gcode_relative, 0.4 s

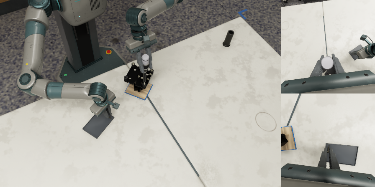R 669 -237 800, -3 12 -99, 26 -96 -12, 10. L 691 -17 1050, 34 -3 -94, -10 -100 0, 33. Base. Camera 1322 -527 2128, -42 32 -85, 59 81 1

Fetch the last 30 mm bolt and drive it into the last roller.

T1 G91 G1 X0.0 Y0.0 Z0.0 A0.0 B0.0 C0.0 S9.9
T2 G91 G1 X0.3 Y0.1 Z-10.1 A0.0 B0.0 C0.0 S17.7
